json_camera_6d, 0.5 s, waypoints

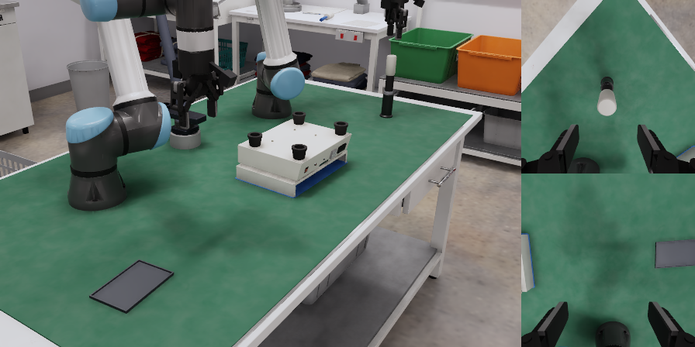R -133 -122 1225, -1 91 42, -56 35 -75, 85. L 466 -493 1981, 0 91 42, 19 41 -89, 66. Camera 704, 1 -90 -43
{"right": {"position": [-0.133, -0.122, 1.225], "rotation": [0.828, 0.244, -0.505, -0.561, 0.348, -0.751], "gripper": 0.085}, "left": {"position": [0.466, -0.493, 1.981], "rotation": [0.981, -0.078, 0.176, 0.192, 0.409, -0.892], "gripper": 0.066}}

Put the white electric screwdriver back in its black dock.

{"done": true}
